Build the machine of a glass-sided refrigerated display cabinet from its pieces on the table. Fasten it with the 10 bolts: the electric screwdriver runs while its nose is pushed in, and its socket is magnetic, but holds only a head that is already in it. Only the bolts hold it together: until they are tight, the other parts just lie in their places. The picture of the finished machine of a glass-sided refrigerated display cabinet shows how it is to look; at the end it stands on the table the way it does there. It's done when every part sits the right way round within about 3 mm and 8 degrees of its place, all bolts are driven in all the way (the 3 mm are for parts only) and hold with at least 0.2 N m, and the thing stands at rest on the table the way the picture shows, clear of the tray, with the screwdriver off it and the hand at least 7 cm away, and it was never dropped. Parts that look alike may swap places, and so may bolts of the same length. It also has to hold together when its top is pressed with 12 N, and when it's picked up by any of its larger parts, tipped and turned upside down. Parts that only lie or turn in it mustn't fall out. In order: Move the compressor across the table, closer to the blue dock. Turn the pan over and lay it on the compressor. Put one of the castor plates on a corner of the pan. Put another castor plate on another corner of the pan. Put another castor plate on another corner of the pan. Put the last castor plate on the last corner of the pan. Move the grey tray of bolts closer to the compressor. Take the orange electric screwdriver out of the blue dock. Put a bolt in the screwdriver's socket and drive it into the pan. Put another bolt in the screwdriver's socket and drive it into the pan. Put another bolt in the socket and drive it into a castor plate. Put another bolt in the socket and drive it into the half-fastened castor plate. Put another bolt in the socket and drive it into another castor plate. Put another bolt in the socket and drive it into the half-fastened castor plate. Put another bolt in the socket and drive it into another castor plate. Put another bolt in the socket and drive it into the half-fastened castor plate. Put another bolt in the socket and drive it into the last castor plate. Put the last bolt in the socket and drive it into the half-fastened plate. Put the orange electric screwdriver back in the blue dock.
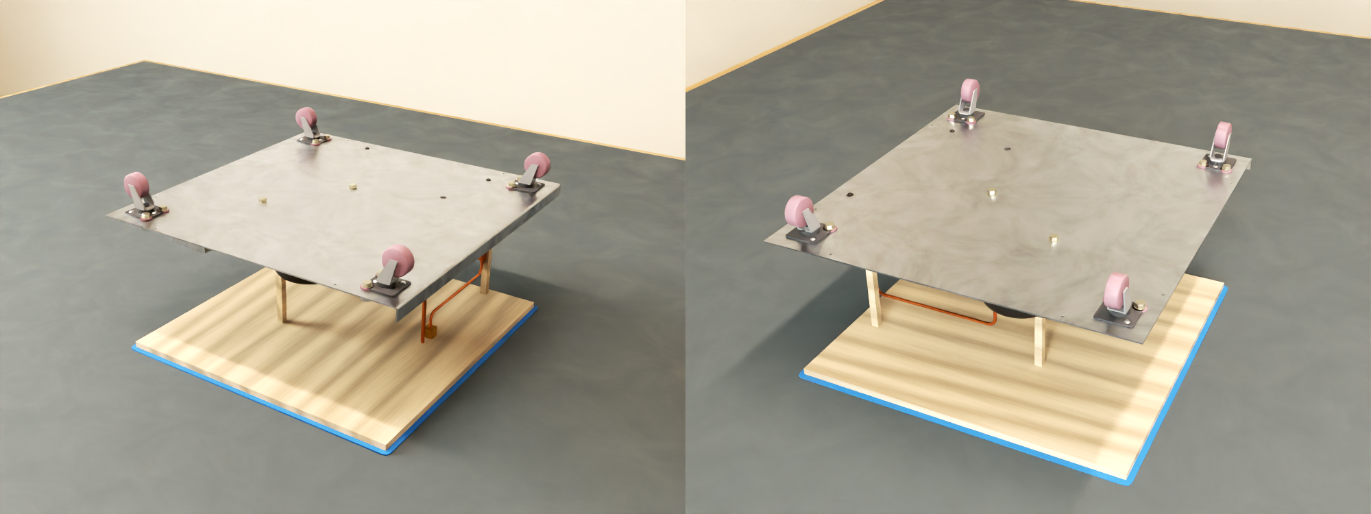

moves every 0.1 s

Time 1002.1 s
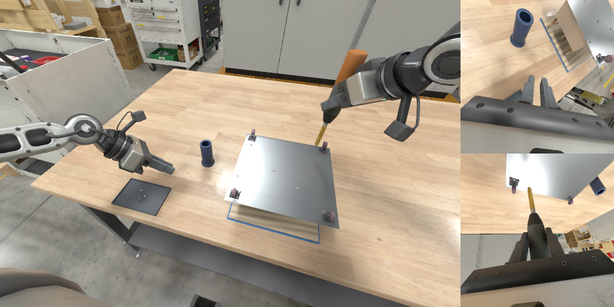C546 R558554348481573565404500472034e611545262 L458599336565575513549472417013e377537276 E516546

R516510502 L486509496493488512500
R508512501 L485509496493488512500
R503511501 L485509496493488511500
R501508500 L485509496492487511500
L485508496492487511500
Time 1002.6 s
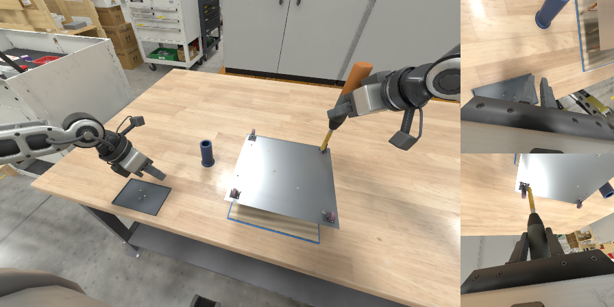C546 R564560349481573565404500472034e613547258 L450604334544589515572476435013e377536277 E516546

L485507496493488512500
L485508495493488512500
L485508495493488512500
L485508495493488511500
L486507496494488511500
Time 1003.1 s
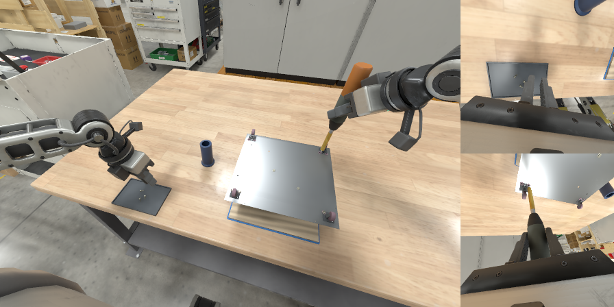C546 R564561349481573565404500472034e613547258 L441608332518598509590487459013e379541279 E516546

L487507495494489511500
L488507495494491509500
L491508496495492507500
L494511497497494505500
L496514498498497503503
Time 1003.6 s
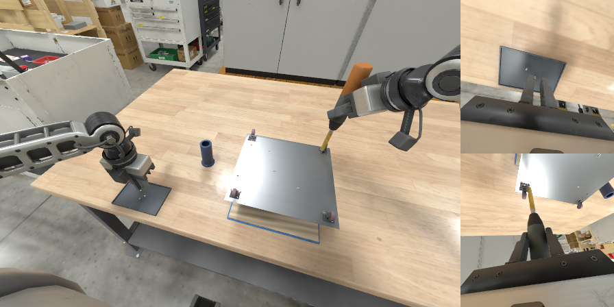C546 R564561349481573565404500472034e613547258 L436612330502600501597498475013e382546281 E516546

L497515499499499502500
L498513499500500501495
L500508499500500500500
hold
L500501500
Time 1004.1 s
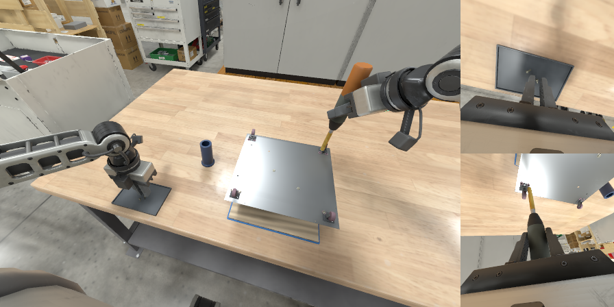C546 R564561349481573565404500472034e613547258 L435619329500600500597500477011e383549281 E516546

hold
hold
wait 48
R500500501
R500501502499500500500
R500502502
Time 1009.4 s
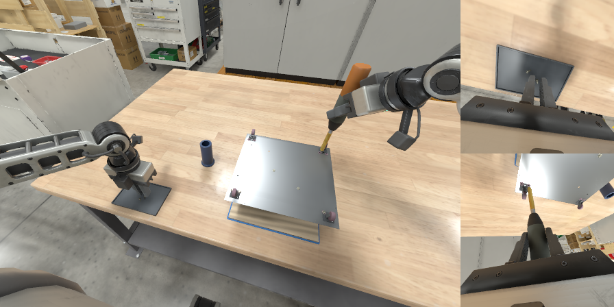C546 R564561350481574564404500472034e613548259 L435619329500600500597500477011e383549281 E516546

R500502502
R500502500
R500502499
R500502499
R499502500
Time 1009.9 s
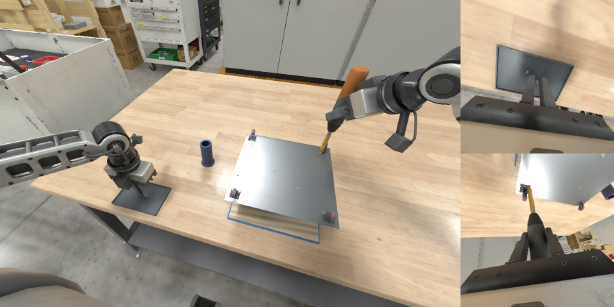C546 R564563350481574565404500472034e613548259 L435619329500600500597500477011e383549281 E516546

R499501500
R500501500
hold
hold
hold
hold
hold
hold
R500499500
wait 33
R500499499
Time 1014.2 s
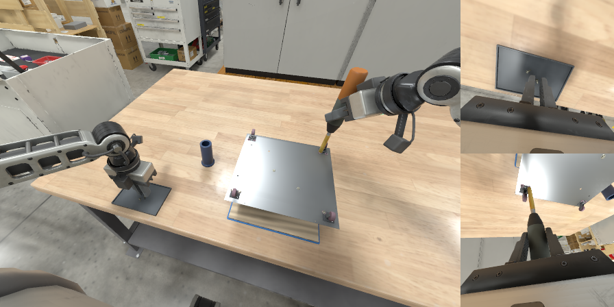C546 R564564350481574564404500472034e612549259 L435619329500600500597500477011e383549281 E516546

L500501500500498500500
L500501501500497500500
L501501501500498500500
L501501501500498500500
L500501500500497500500
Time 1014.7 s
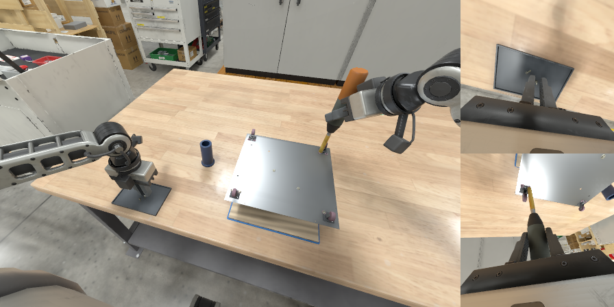C546 R564564350481574565404500472034e613549258 L435619330500600500598500481011e383549282 E516546

L500501500500497500500
L501501501500498500500
L501502501500498500500
L500502501501497500500
L500503500
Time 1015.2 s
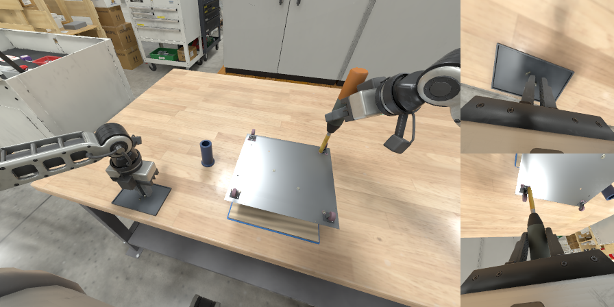C546 R564564350481574565404500472034e613549258 L435620330500600500599500486011e383550282 E516546

L500503500
L500504500
L500504500
L500504499
L500504499
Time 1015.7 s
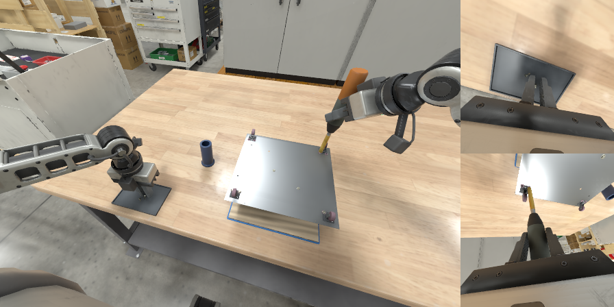C546 R564564350481574565404500472034e613549258 L435622330500600501599500486011e384551282 E516546

L500500500
hold
hold
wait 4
L500500499500500500497
L500499499
